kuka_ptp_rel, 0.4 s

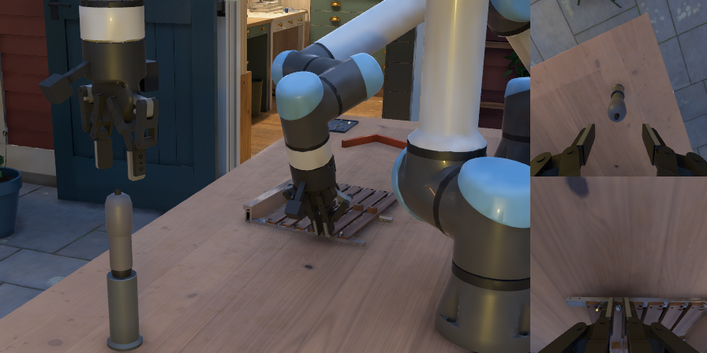R joints 55 48 65 92 100 155, 375 198 35, -6 -38 -92, 99 -13 -1, 12. L joints -42 1 103 104 90 25, 511 643 256, 0 0 -100, 92 -39 0, 63. Camera 13 1418 513, 35 -89 -29, -93 -37 1

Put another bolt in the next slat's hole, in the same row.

R: PTP_REL {A1 -0.14, A2 -1.30, A3 -0.49, A4 -1.76, A5 0.05, A6 -0.14}
